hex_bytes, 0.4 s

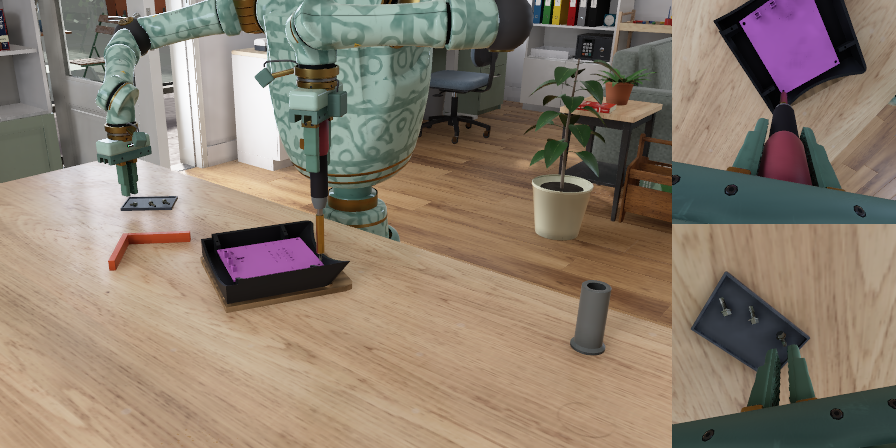R -468 482 1439, 0 100 0, -58 0 -81, 10. L -30 304 1051, 0 100 0, 37 0 93, 34. Base. Camera 1284, 0 37 93, 100 0 0

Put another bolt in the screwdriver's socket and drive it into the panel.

7FA7FC8368017FF79CE8780A80080A800800800C80800800800
